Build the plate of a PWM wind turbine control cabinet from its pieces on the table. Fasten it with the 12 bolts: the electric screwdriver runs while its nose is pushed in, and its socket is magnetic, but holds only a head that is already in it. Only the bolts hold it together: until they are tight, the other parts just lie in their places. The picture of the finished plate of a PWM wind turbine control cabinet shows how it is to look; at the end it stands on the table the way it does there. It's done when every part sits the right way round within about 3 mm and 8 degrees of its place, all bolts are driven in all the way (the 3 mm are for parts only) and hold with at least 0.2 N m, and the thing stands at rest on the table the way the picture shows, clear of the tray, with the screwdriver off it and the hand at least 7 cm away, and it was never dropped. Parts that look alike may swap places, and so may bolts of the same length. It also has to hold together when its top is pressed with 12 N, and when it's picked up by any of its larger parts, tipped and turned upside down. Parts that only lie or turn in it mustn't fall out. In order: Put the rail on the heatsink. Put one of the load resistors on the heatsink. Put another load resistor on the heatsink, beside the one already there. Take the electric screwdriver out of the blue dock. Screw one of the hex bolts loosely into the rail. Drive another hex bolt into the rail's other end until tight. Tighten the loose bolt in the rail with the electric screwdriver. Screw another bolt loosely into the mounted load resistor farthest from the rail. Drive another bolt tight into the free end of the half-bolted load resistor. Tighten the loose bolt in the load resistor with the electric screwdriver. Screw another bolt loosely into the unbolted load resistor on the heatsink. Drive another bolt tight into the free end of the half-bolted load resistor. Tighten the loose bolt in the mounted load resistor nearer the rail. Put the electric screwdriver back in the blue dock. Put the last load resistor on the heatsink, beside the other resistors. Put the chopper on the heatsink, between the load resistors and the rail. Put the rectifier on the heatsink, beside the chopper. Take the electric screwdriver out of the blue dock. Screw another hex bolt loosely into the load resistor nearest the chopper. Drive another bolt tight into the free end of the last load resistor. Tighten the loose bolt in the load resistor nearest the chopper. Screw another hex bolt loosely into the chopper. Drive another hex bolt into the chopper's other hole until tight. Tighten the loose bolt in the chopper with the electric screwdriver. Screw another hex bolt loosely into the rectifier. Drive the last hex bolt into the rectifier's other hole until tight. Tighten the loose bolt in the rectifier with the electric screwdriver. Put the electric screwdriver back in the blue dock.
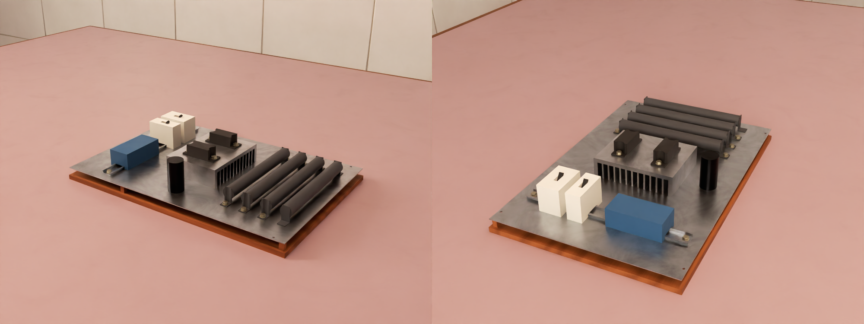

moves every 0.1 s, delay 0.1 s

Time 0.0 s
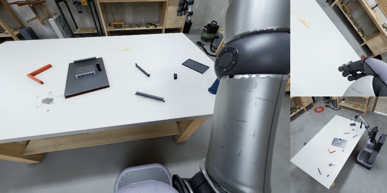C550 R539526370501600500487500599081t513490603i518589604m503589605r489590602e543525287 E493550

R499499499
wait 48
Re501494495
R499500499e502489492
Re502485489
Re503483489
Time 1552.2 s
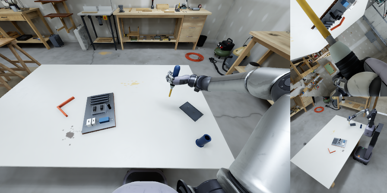C550 R539594368464507593408516463000t514554599i518560604m504532601r490544601e575536280 E500550

Rt502513492i499494499e515507495
Rt501511493e523512492
Re526516490
Ri500493499
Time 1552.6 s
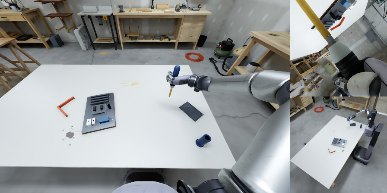C550 R539594368464507593408516463000t514555598i518560604m504532601r490544601e579538279 E500550

Rt501510494e513510494
hold
hold
hold
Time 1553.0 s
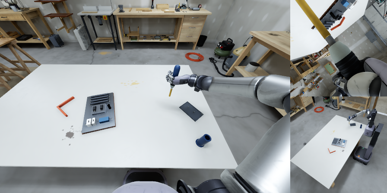C550 R539594368464507593408516463000t514555598i518560605m504532601r490544601e584542277 E500550

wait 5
R501500498499501499500
R504502496498504499500i499493499
R509505494497508498500
R517509491496513497500
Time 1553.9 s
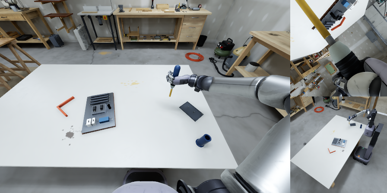C550 R540594368465508593408516464000t514555598i518560605m504532601r490544601e585542276 E500550

R524513488495517497500
R528516486494520496500
R530517485493522496500
R530517485492523495500
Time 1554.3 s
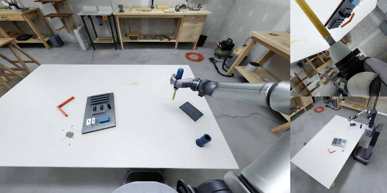C550 R547598365481513597404518479000t514555598i518560605m504532601r490544601e589541270 E500550

R531518485492523495500
R529518484492523495500
R527519484491522496500
R526519484491522496500
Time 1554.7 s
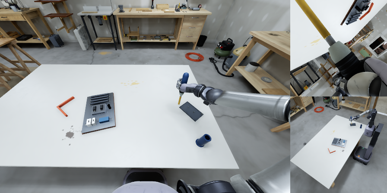C550 R558604361508520598402522503000t514555598i518560605m504532601r490544601e597545262 E500550

R528519485491522497500
R531518487491524497500
R534518488491524498500
R535518489491525499500
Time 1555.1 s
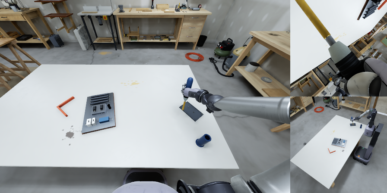C550 R568611356531528591406526524000t514555598i518560605m504532601r490544601e592538262 E500550

R534518489492524500500e474484518
R533518489492524500500
R533518489492524501500
R533518488491524501500
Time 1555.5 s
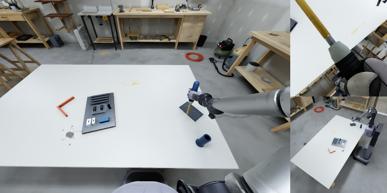C550 R580618353553536577416530545000t514555598i518560605m504532601r490544601e583532268 E500550

R532518488491524501500
R531517488492523501500
R529516489492521501500
R525513491493518501500
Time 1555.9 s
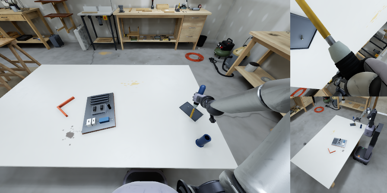C550 R591624348570543557429534562000t514555598i518560605m504532601r490544601e575530274 E500550

R519509494495514501500
R511505495497509501500
R505502497498505500500t501511493
hold
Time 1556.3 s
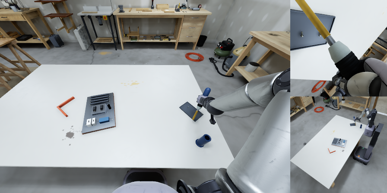C550 R598628346578547541440537571000t514555598i518560605m504532601r490544601e570531279 E500550

R500499499
hold
R499499499500500501500t501510494
hold
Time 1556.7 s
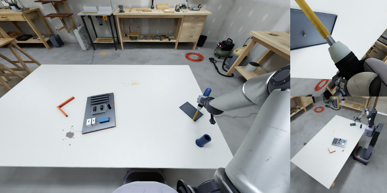C550 R599629346579547540442538572000t514556598i518560605m504532601r490544601e569531280 E500550

hold
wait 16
R499498499
hold
R501498500502499500500e508502496
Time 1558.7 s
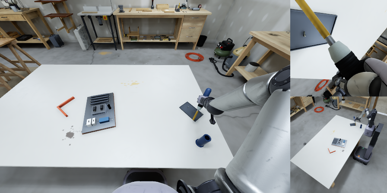C550 R599629345579547540441538572000t514555598i518560605m504532601r490544601e569531280 E500550

R503499500504498499500
R506499502507495498500
R510499504511492497500
R514498505514490496500
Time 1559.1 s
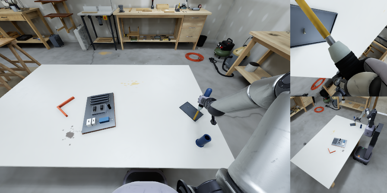C550 R600629346578544544440535572000t514555598i518560605m504532601r490544601e572532278 E500550

R517498506516488495500
R518499506518488494500e542528482
R518499506518487494500
R518500505518487494500
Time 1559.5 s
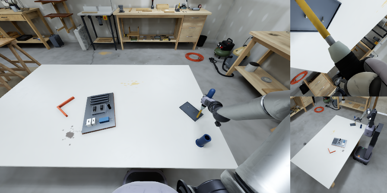C550 R606628349574530560433526569000t514555598i518560605m504532601r490544601e584539274 E500550

R517499505518487495500
R515499504516488495500
R513499504513491496500
R509499503509493497500
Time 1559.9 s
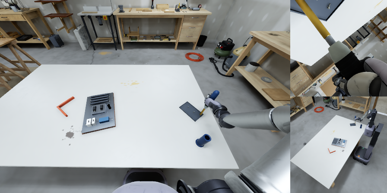C550 R611628351566513574425518563000t514555598i518560605m504532601r490544601e594549270 E500550

R505499501
R502498500503498499500
hold
hold
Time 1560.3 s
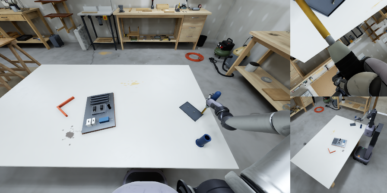C550 R613628352562507578422516561000t514555598i518560605m504532601r490544601e597553269 E500550

R499498500
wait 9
R499499499
R500500499
R500501499
R500502499
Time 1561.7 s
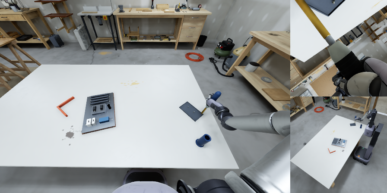C550 R613628352563506578422516561000t514555598i518560605m504532601r490544601e597553269 E500550

hold
R498500499
R497500499
R494500499
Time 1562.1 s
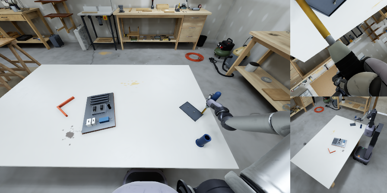C550 R613629352562506578422516561000t514555598i518560605m504532601r490544601e597554269 E500550

R490500498
R488500498499497500500
R488500499500493500500
R490500501500488500500
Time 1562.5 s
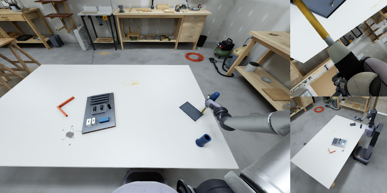C550 R611629352562507578422516561000t514555598i518560605m504532601r490544601e597553269 E500550

R492500503500482500500
R493500504500479500500e503508501
R493500504500477500500
R493500504500476500500
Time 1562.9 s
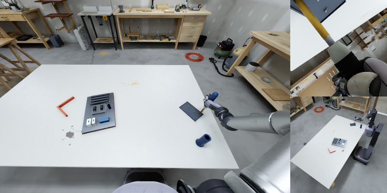C550 R608629353548507587413516547000t514555598i518560605m504532601r490544601e597554270 E500550

R494500503500476500500
R493500503500476500500
R492500503500476500500
R492500503500475500500
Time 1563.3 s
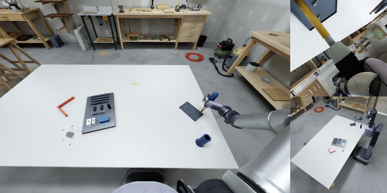C550 R606629354524507597404516523000t514555598i518560605m504532601r490544601e597557272 E500550

R492500502500475500500
R493500501500478500500
R494500500500483500500
R496500500500489500500
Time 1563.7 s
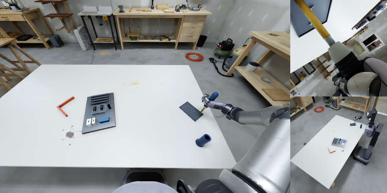C550 R603629355498507600401516497000t514555598i518560605m504532601r490544601e595562277 E500550

R497499500501494500500m500498499
R498498500
R499496500
R500495499
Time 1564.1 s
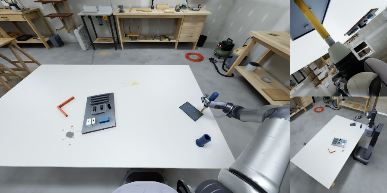C550 R602629355488508599402516487000t514555598i518560605m504532602r490544601e594565279 E500550

hold
hold
hold
hold
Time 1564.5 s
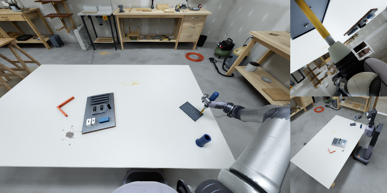C550 R602628355488507599402516487000t514555598i518560605m504532602r490544601e594565278 E500550

hold
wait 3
R499498499500501500500
R500498499500504500500
R501498499499508500500
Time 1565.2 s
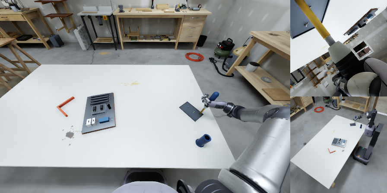C550 R602628355488507599402516487000t514555598i518560605m504532602r490544601e594564278 E500550

R503498499499514500500
R504498498499519500500e507483485
R505498497499523499500
R504497497499524499500
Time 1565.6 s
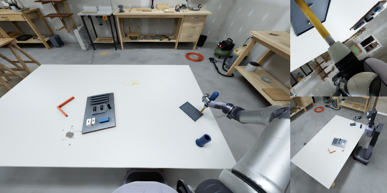C550 R603628355501507600401515500000t514555598i518560605m504532602r490544601e595561276 E500550

R504498496499525500500
R504499496499525500500
R504499495499525500500
R504499494499525500500
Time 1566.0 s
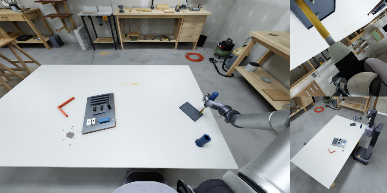C550 R606628354528506596405516527000t514555598i518560605m504532602r490544601e598557270 E500550

R504499494499525500500
R503499494499523500500
R502499494499518500500
R501499495499513500500e501500496
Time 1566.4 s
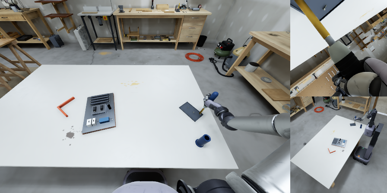C550 R608628353553506585416516552000t514555598i518560605m504532602r490544601e599555267 E500550

R500500497
R500501498
R499502499
R499503500
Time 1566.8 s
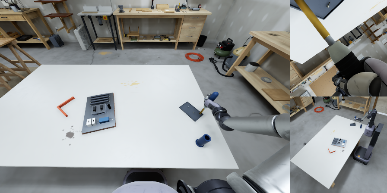C550 R609628351562507578422517560000t514555598i518560605m504532602r490544601e599554266 E500550

R499502500
R499501500500499501500
R499500500500497501500
R498500501500492500500
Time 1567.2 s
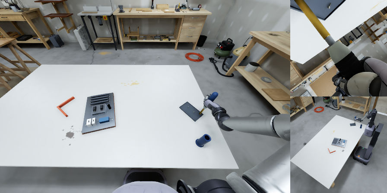C550 R609629351562507578422516561000t514555598i518560605m504532602r490544601e599555266 E500550

R497500503500486500500
R495500503500480500500
R494500504500477500500
R493500503500475500500
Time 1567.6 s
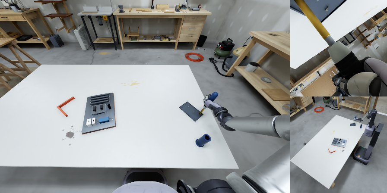C550 R609629353552507585415516550000t514555598i518560605m504532602r490544601e600556266 E500550

R493500503500475500500
R493500503500475500500
R492500503500475500500
R492499503500475500500
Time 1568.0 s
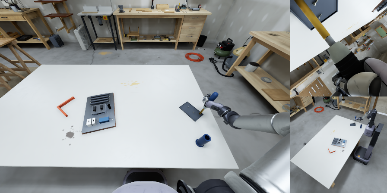C550 R606629354527507596405516526000t514555598i518560605m504532602r490544601e599558270 E500550

R492499502500475500500
R492499502500476500500
R493500501500481500500
R495500501500486500500
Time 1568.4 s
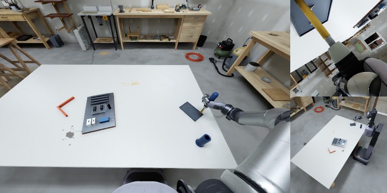C550 R603629355500507600401516499000t514555598i518560605m504532602r490544601e596562275 E500550

R497499500
R498498499
R499496499
R499495499
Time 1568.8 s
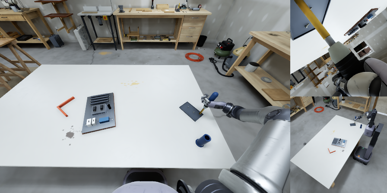C550 R602629355488507599402515487000t514555598i518560605m504532602r490544601e595566278 E500550

hold
hold
hold
hold
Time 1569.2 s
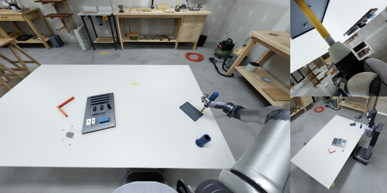C550 R602628355488507599402515487000t514555598i518560605m504532602r490544601e595565277 E500550

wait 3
R499498499
R500497499
R500497499500503500500
R501498499500507499500
R503498499500514499500e506489487
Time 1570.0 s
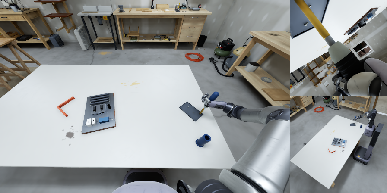C550 R602628355489507599402515488000t514555598i518560605m504532602r490544601e595565277 E500550

R504498498499519500500
R505498497499523500500
R505498497499524500500
R505499496499525500500
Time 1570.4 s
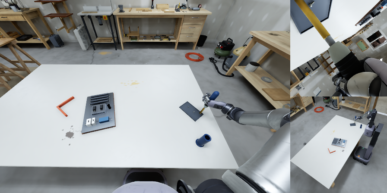C550 R604627355510506599402516509000t514555598i518560605m504532602r490544601e597560272 E500550

R506499496499525500500
R505499495499525500500
R505499494499524500500
R503500494499524500500e507498486
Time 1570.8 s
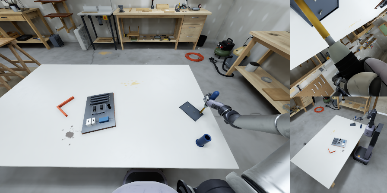C550 R607627354537506593408516536000t514555598i518560605m504532602r490544601e599556267 E500550

R503500494499523500500
R502499495499519500500
R501499495499514500500
R500499497499509500500
